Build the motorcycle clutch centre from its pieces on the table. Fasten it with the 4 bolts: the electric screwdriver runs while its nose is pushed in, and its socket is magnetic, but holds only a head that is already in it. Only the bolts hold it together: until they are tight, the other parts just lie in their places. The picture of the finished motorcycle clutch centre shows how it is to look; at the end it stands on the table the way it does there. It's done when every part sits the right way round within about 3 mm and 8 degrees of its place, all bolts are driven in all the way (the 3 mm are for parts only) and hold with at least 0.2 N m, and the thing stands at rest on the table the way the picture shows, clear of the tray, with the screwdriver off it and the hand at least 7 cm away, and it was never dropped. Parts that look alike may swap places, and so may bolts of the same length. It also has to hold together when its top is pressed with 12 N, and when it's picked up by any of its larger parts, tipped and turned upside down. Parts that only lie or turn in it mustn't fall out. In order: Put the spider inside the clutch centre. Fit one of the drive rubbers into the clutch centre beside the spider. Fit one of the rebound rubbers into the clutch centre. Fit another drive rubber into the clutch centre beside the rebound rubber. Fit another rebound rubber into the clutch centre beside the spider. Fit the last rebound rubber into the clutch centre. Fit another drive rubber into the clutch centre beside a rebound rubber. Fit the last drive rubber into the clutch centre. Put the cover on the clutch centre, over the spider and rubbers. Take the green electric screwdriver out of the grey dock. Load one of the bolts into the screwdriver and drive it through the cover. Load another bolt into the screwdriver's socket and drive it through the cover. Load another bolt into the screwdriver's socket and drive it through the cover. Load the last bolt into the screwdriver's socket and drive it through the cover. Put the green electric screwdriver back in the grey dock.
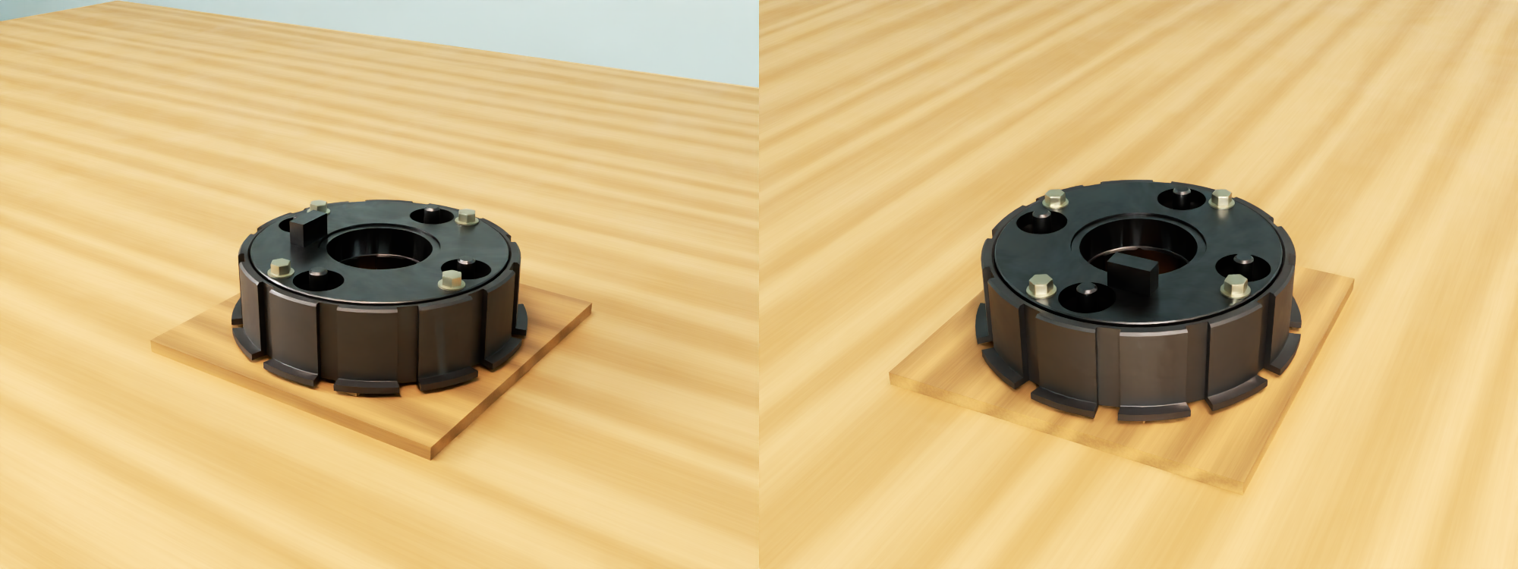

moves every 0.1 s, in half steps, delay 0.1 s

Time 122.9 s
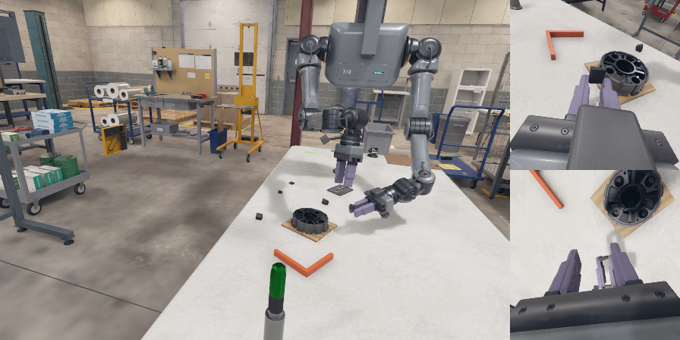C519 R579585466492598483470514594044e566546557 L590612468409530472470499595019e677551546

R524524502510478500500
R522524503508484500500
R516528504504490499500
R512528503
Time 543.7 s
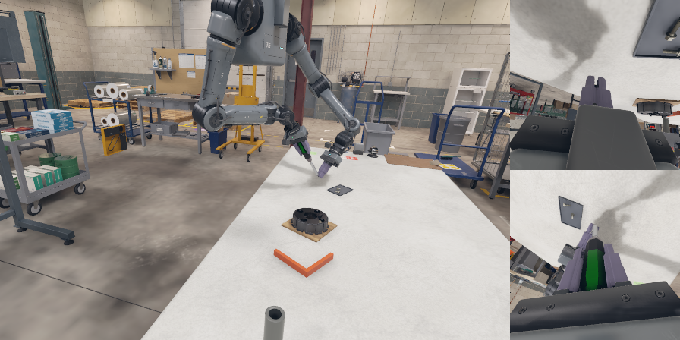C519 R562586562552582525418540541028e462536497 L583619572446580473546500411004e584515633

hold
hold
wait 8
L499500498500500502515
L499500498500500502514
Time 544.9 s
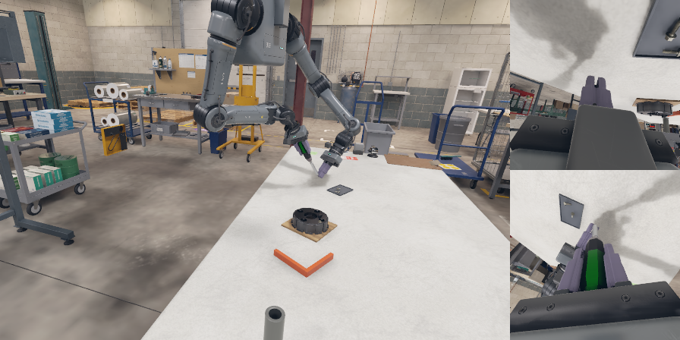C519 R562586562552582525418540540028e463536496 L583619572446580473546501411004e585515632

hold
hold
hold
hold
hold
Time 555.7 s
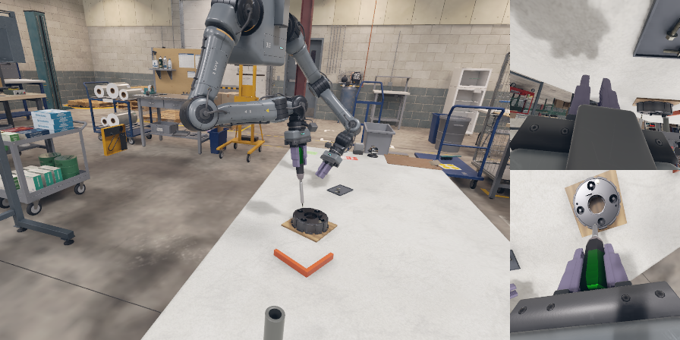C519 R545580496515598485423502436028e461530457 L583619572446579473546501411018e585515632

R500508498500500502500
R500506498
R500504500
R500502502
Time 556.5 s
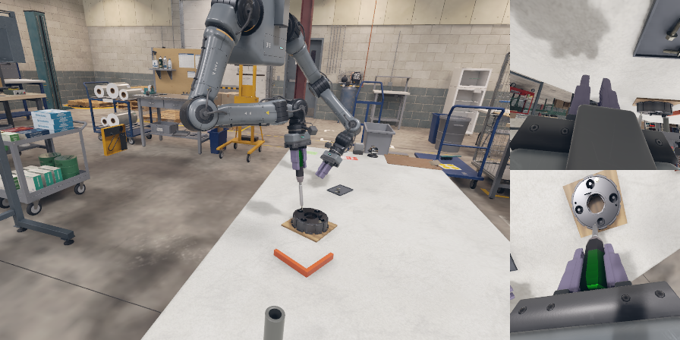C519 R545582496515598485423502436028e460530458 L583619572445579473546501411018e585515632

R497498503
R497498505
R497500503501500502500
R498500501503500503500
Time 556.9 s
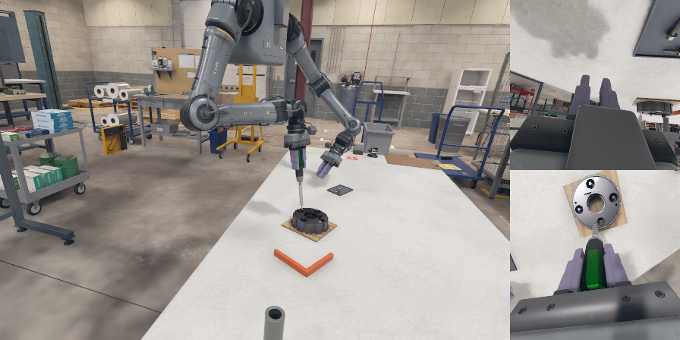C519 R545582496515598485424502436028e461529457 L583619572446579473546501411018e585515632

R502498499505498505500
R507496496508500508500
R510498492510502509500
R509500488510500509500
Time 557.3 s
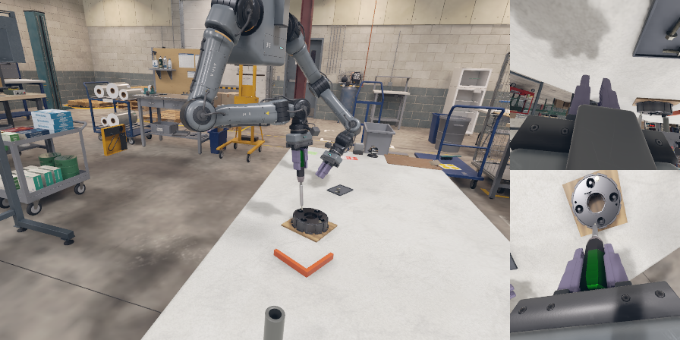C519 R546582495512599488423501436028e459531463 L583619572446579473546501411018e585515632

R510500486510500509500
R510498486510500509500
R511498486510500509500
R511498490508500508500
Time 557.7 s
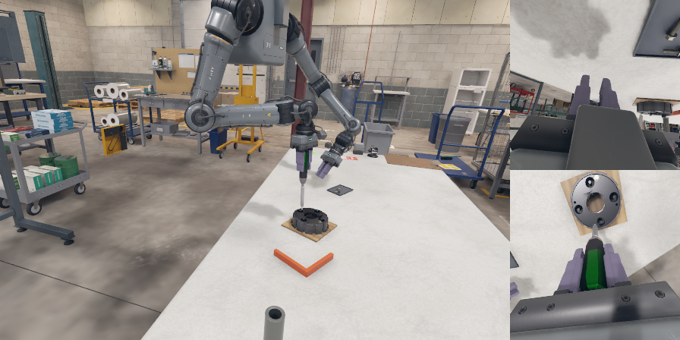C519 R549582491505600497424502436028e458535482 L583619572446579473546501411018e585515632

R509498490506500508500
R506498491505500505500
R503498495503500503500
hold
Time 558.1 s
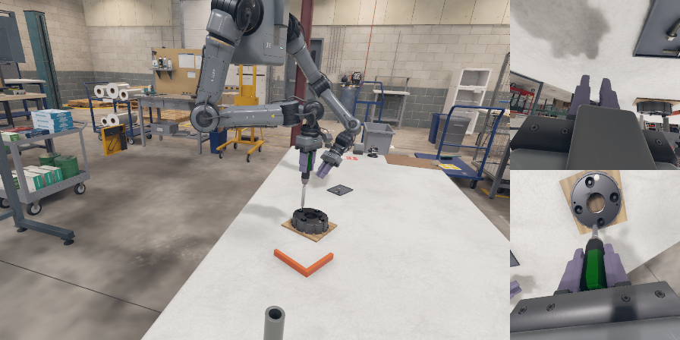C519 R551582490501600501423501436028e461536488 L583619572446579473546501411018e585515632

R500498498
hold
hold
hold
hold
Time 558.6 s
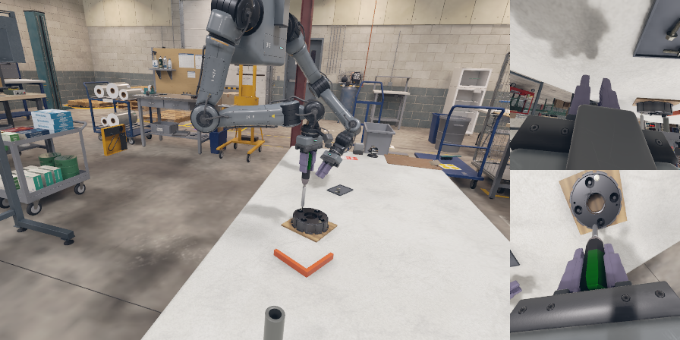C519 R551582489501600501423502436028e461536488 L583619572446579473546501411018e585515632

hold
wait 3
R500500500
R500504500
R500504500
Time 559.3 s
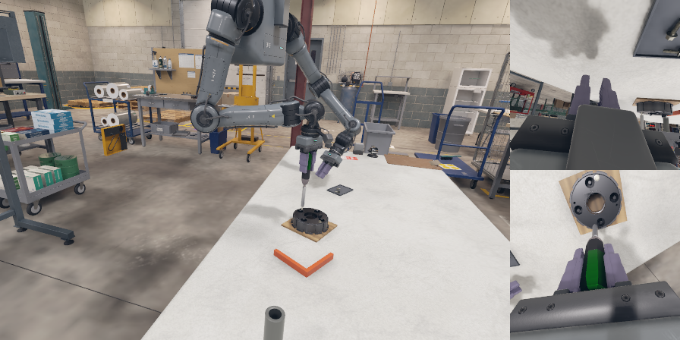C519 R551582490501600501423501436028e461536488 L583619572446579473546501411018e585515632

R500504500
R500504500
R500504498
R500502500
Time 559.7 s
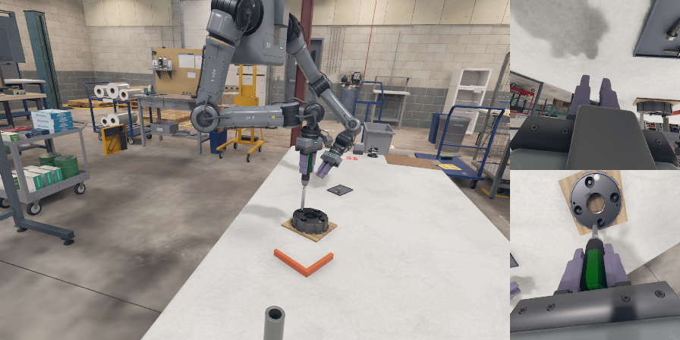C519 R551584489501600501423501436028e461536488 L583619572446579473546501411018e585515632

hold
hold
R498502500
hold
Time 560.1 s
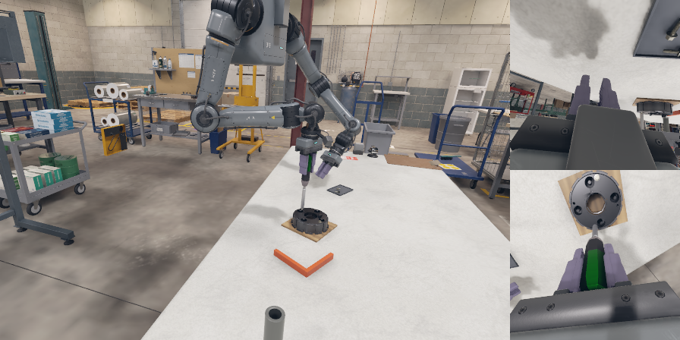C519 R551584490501600501423501436028e461536488 L583619572446579473546501411018e585515632

R500504500
hold
R500506500
hold
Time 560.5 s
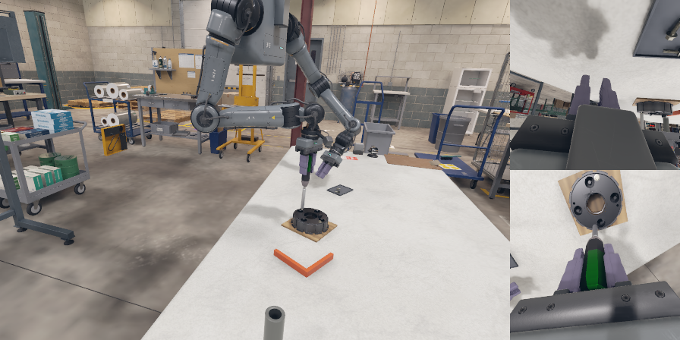C519 R551584489501600501423501436028e461536488 L583619572446579473546501411018e585515632

R500506500
hold
R500506500
hold
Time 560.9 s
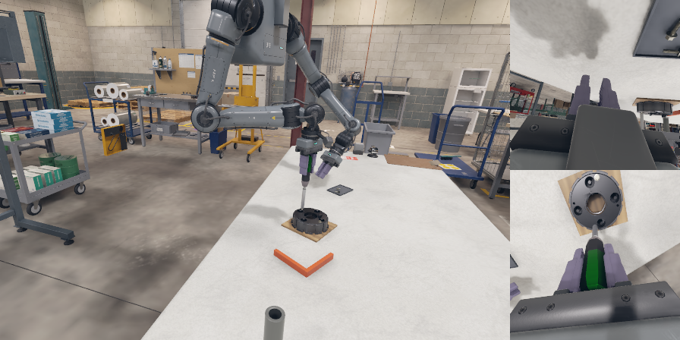C519 R551584490501600501423501436028e461536488 L583619572446579473546501411018e585515632

R498506500
R498508501
R500508500
hold
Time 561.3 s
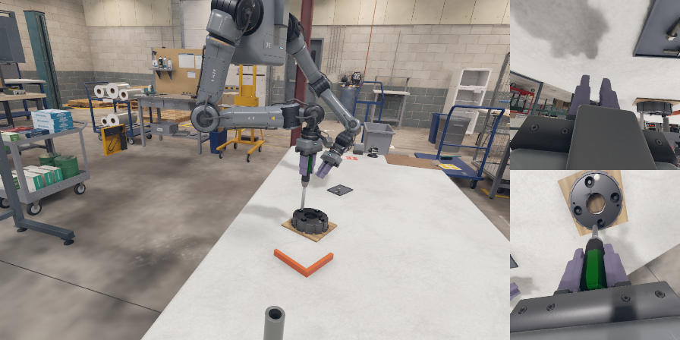C519 R551585490501600501424501436028e461536488 L583619572445579473546501411018e585515632

R500508500
hold
hold
hold
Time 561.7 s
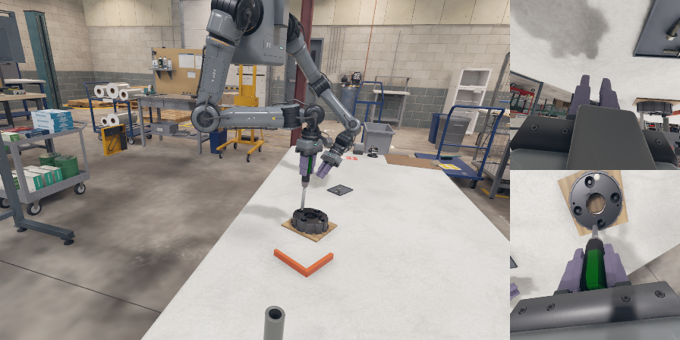C519 R551585489501600501423501436028e461536488 L583619572446579473546501411018e585515632

R498508500
hold
R500508500
R500508500
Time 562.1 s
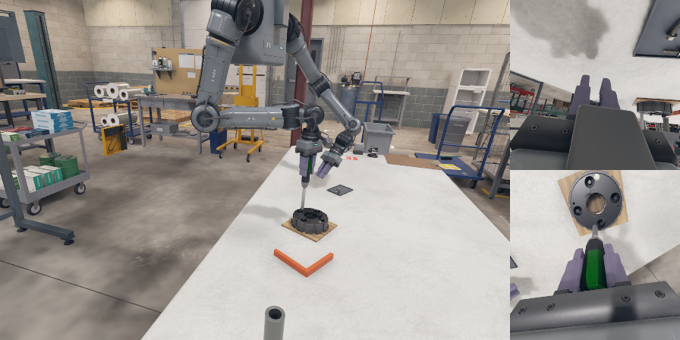C519 R551585489501600501423501436028e461536489 L583619572445579473546501411018e585515632

R500508500
R498510500
hold
R498510500
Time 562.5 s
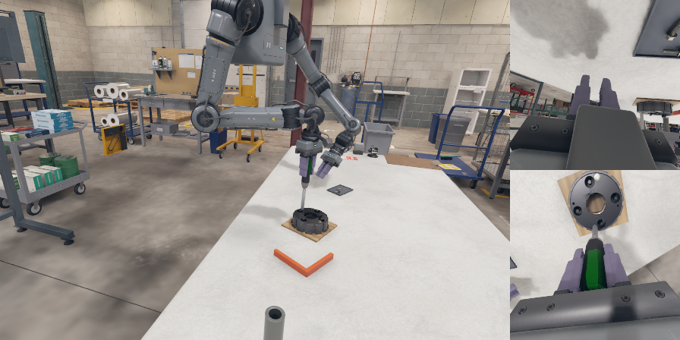C519 R551586489501600501423501436028e461536489 L583619572446579473546501411018e585515632

hold
hold
hold
R500508500
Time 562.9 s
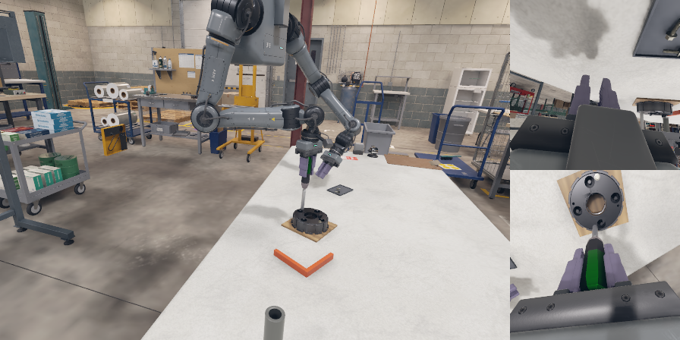C519 R551586489501600501423501436028e461536489 L583619572446579473546501411018e585515632

hold
hold
hold
hold
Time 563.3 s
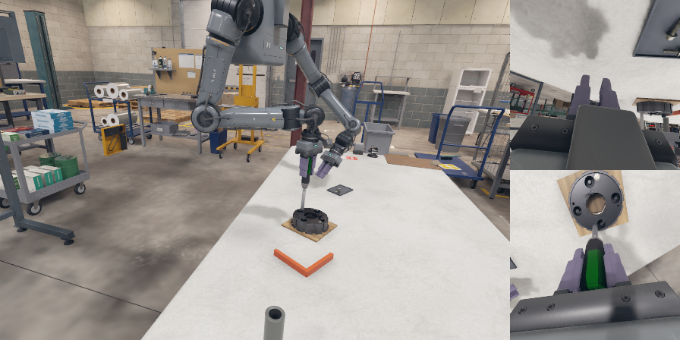C519 R551586490501600501424501435028e461536488 L583619572446579473546501411018e585515632

hold
hold
hold
hold
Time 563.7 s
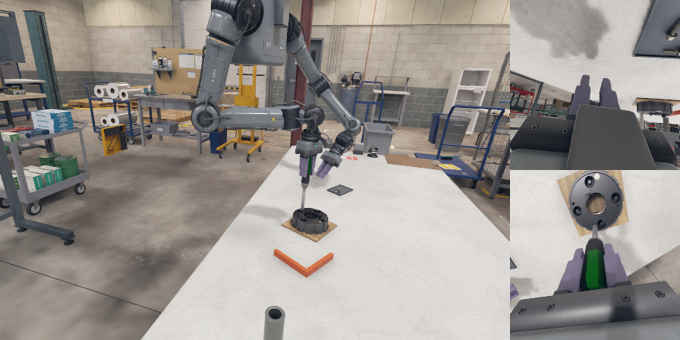C519 R551586490501600501424501436028e461536489 L583619572446579473546501411018e585515632

hold
hold
hold
hold
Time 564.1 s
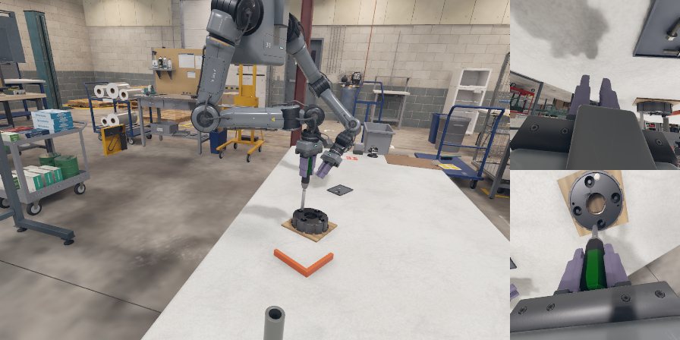C519 R551586490501600501423501436028e461536489 L583619572446579473546501411018e585515632

hold
R498504500
R498502500
R498500500
R498494500
R498484500
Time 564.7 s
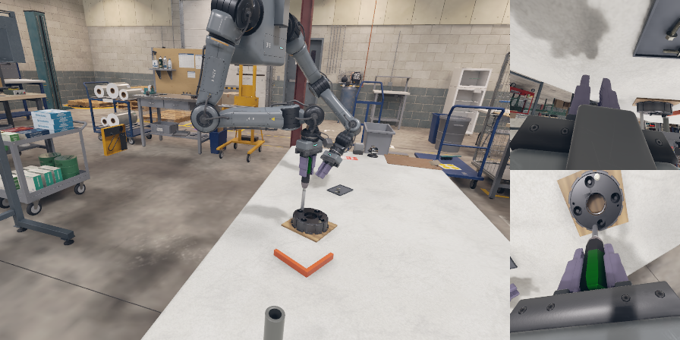C519 R551586490501600501423501436028e461536489 L583619572446579473546501411018e585515632

R499474498
R500464498
R502460500
R502462500e508502494
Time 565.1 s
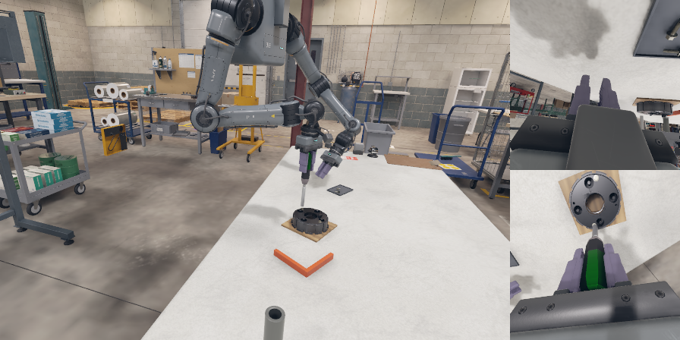C519 R551580489501600501423501436028e461536488 L583619572446579473546501411018e585515632

R502468499
R500478498
R500488500
hold
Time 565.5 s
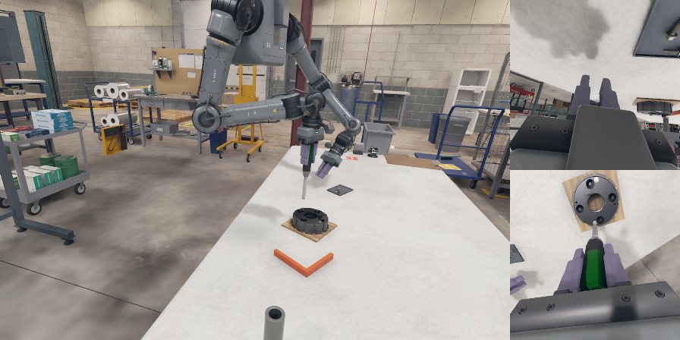C519 R551574489501600501423501436028e462536487 L583619572446579473546501411018e585515632

hold
hold
hold
R500498500
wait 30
L500500500499502498500
L502500499495506495526
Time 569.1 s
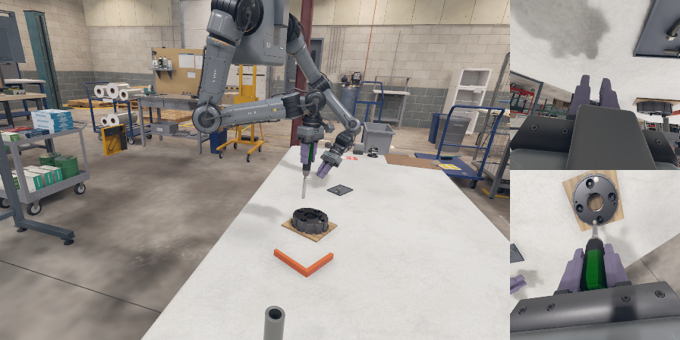C519 R551573489501600501423501436028e462536487 L583619572445579473546501411018e585515632

L502500499493512494500
L502500499490518491500
L505500497486522489500
L505500497484526488500
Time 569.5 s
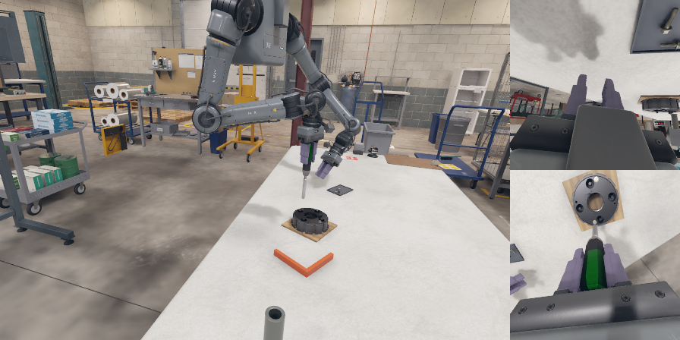C519 R551573489501600501423501436028e462536487 L584619572447581473536492407040e585514633

L505498495485528486500
L506498493485530486500
L505498497485530486500
L505498495485528486500
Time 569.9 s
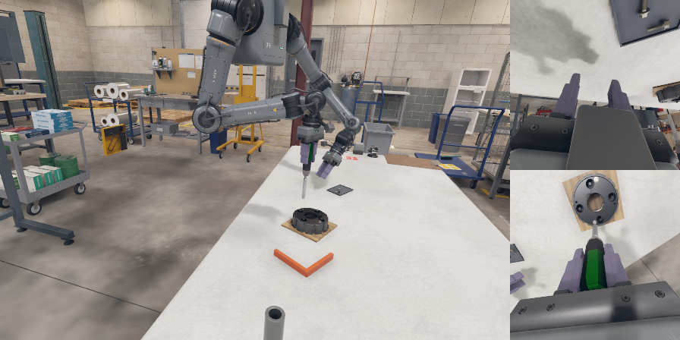C519 R551574489501600501423501436028e462536487 L585619571450583475513478403044e586513633

L505498495484528488500
L505498495484530488500
L507498496485530486500
L505498497487530487500
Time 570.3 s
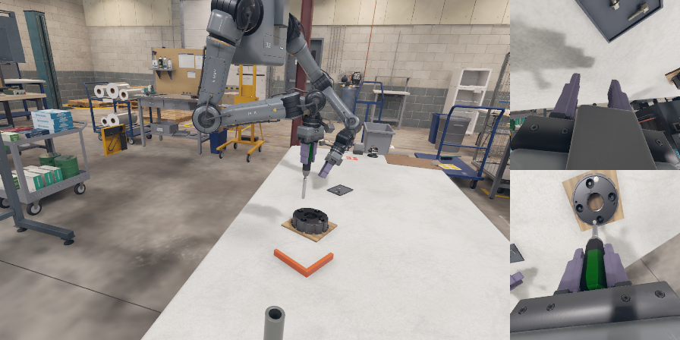C519 R551573489501600501423501436028e462536487 L586619570453585475489467406044e587511633

L505498497487530487500
L505498495485530486500e510488500
L503498495486530489500
L505498495486530489500
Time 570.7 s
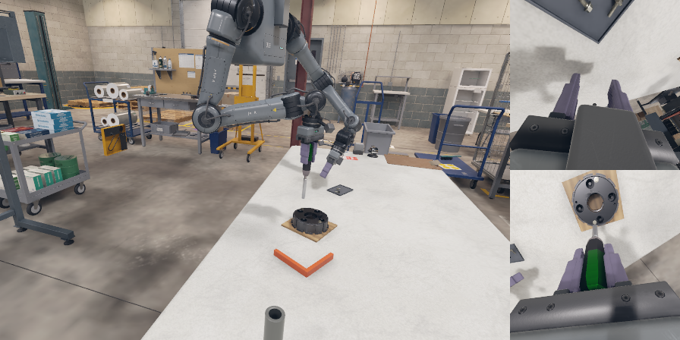C519 R551573489501600501423501436028e462536487 L587618570456586477467460414044e589510634

L505496495487530487500
L505496497487530487500
L507498496486530489500
L507498496488530489500
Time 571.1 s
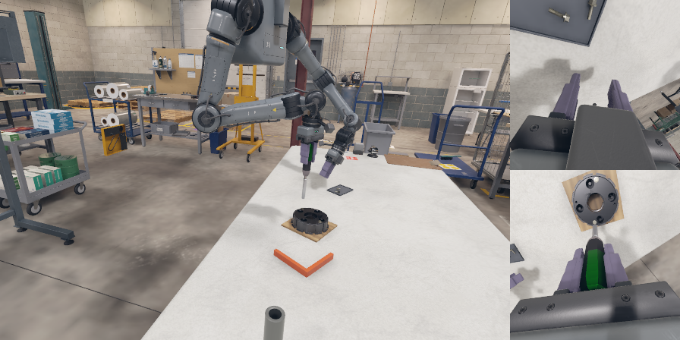C519 R551574489501600501423501436028e462536487 L588618569459588478442456431044e591508634

L505498495489532487500
L505498495489532487500
L505498495488532489500
L508498494488532489500
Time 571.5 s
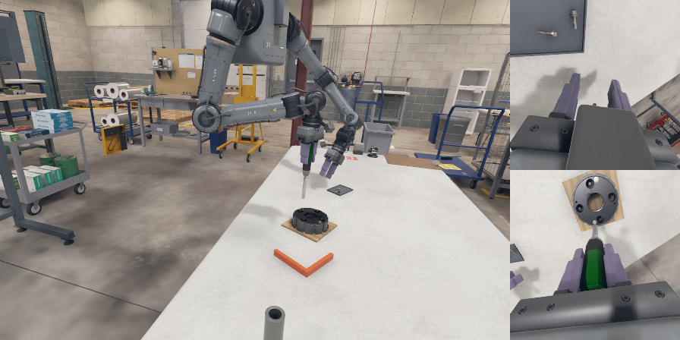C519 R551574489501600501423501436028e462536487 L589617568462590479424457452044e592507633

L507498496489532487500
L505498495489530487500
L505496495488530489500
L505496495490532489500
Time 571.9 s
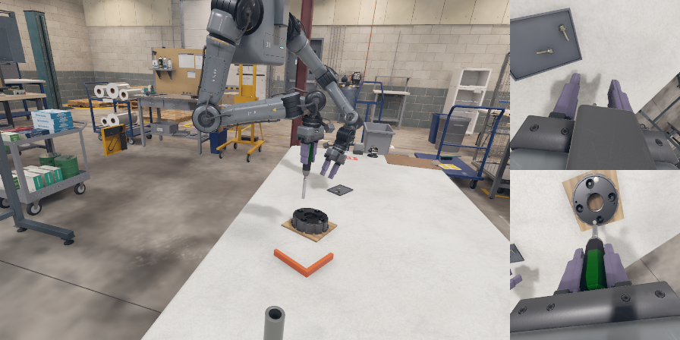C519 R551574489501600501423501436028e462536487 L591617567465592480411461476044e593505633

L505498495490532489500
L503498495490532489500
L503498495491532487500
L505498495491532487500
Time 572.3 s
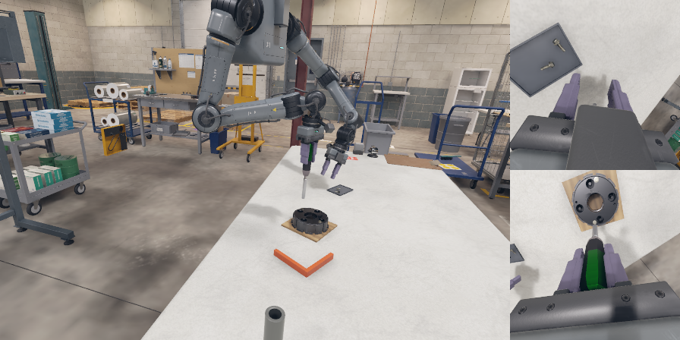C519 R551574489501600501423501436028e462536487 L592617566468593481405468501044e595504632

L505498497490534489500
L507496497490534489500e514488495
L507496496492532490500
L505498495492532490500
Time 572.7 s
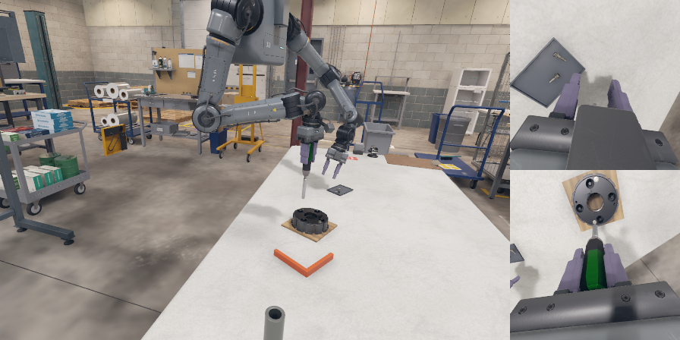C519 R551574489501600501423501436028e462536487 L593616565471594482407477528044e597502631

L505500495492534490500
L505500497492534490500
L507496496492532490500
L505496497492532490500
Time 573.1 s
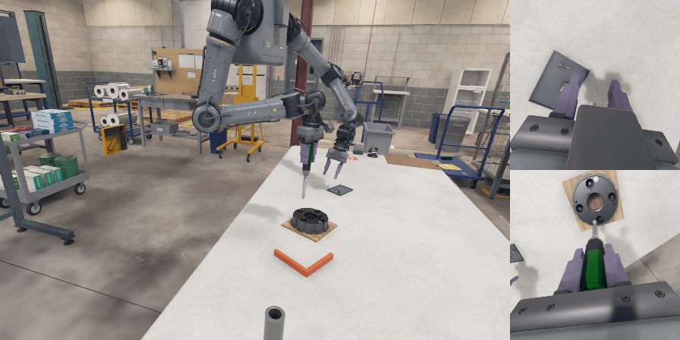C519 R551573489501600501423501436028e462536487 L595616564474595483415486552044e599501630

L505498497492534490500
L505498495494534490500
L505498495494534490500
L505496495494534490500
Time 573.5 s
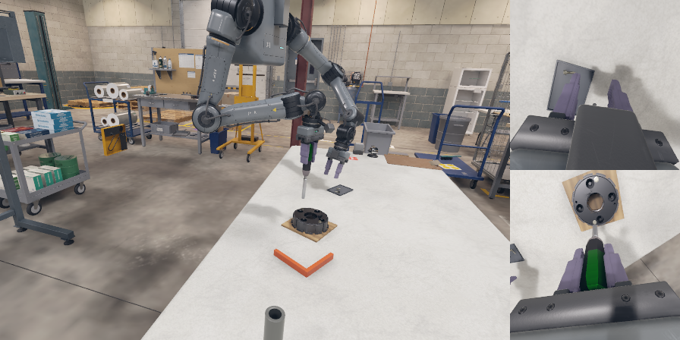C519 R551574489501600501423501436028e462536487 L596615563477596484429494570044e600500629

L505498495494534490500
L505498495494534490500
L505498495494534490500
L505496495494534490500
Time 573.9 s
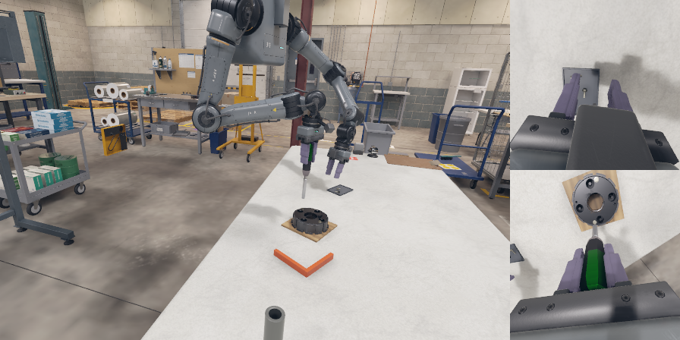C519 R551573489501600501423501436028e462536487 L597615562480597486452503588044e602498627

L505496495496534491500
L505498495496534491500
L505498495496534493500e513488489
L505498497496534493500
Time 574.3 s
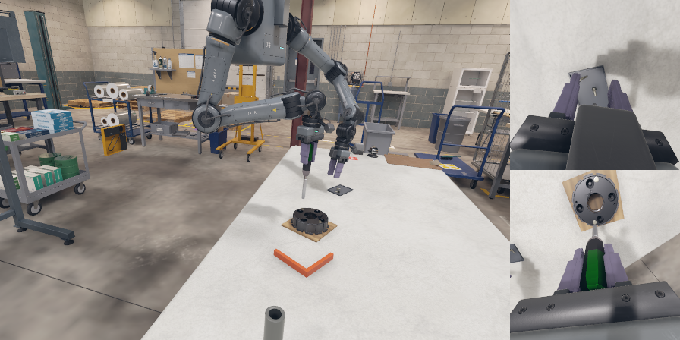C519 R551574489501600501423501436028e462536487 L598614561483598487474509596044e603497626

L507496496496534491500
L505498497496534491500
L505498495498534491500
L505496495498534491500
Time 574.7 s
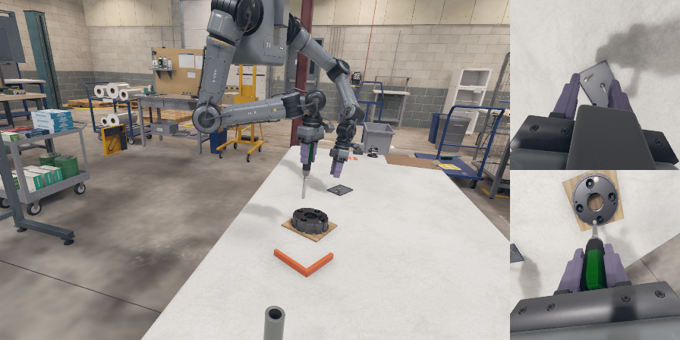C519 R551573489501600501423501436028e462537487 L599614560486598488500513599044e605495624

L505496495497534493500
L507498497497534493500
L507498496498534491500
L505498495498534491500
